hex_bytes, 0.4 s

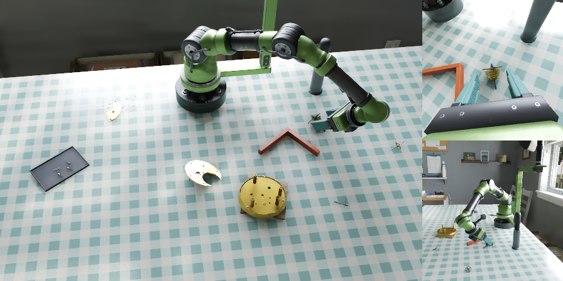R 344 1168 1077, -48 71 52, 73 0 68, 60. Camera 1974, 0 76 65, 100 0 0

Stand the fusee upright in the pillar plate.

7FB7FF8EC8008008005CF
